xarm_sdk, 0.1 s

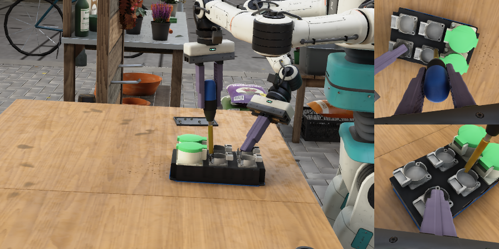R 349 116 827, 42 56 -71, 80 -60 0, 0. L 459 141 958, -7 -5 -100, 88 47 -8, 36. Base. Camera 337 1789 1363, 10 -96 -27, -99 -12 6
right.set_servo_cartesian([348.8, 116.3, 827.1, -179.9, -45.0, 53.0])
right.set_gripper_position(0)
left.set_servo_cartesian([458.6, 141.5, 957.8, -175.3, 0.8, 118.1])
left.set_gripper_position(238)
base.move(0.0, 0.0, 0.0)

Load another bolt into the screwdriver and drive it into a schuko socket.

right.set_servo_cartesian([346.2, 114.0, 809.3, -179.5, -43.1, 52.7])
left.set_servo_cartesian([458.2, 142.1, 960.8, -173.8, -0.2, 118.1])
left.set_gripper_position(174)
base.move(0.0, -0.1, 0.0)
